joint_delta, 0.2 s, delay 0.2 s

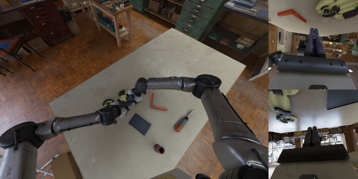R joints 68 35 -93 101 104 -57 -66, 432 -44 125, -30 55 -78, -87 -50 -1, 2. L joints 65 32 -98 121 22 -44 -129, 423 -29 155, 40 -67 -63, 86 50 2, 9. Torso joints 364. Base. Head -16 62. Camera 222 -17 734, 45 -13 -88, -27 -96 0

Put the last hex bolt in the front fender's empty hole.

R500500500501498501502515 L501500500499502501499491 B500500500
